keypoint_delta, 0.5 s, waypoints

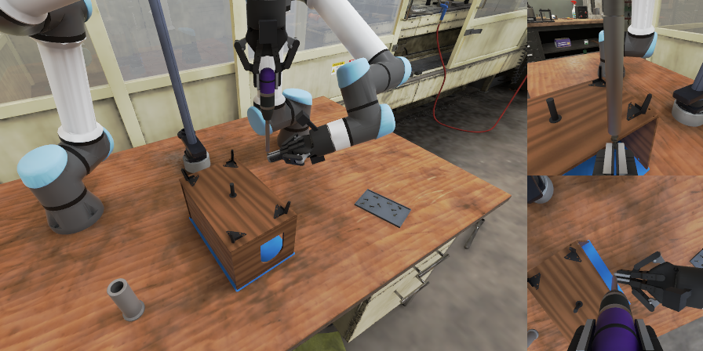R 5 207 591, 1 100 0, 100 -1 5, 34. L 29 418 592, -93 37 1, 1 0 100, 2. Camera 1394, -1 64 77, 100 2 0

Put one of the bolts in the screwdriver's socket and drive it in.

R500507500510499503490500497 L500500500500500495500500504
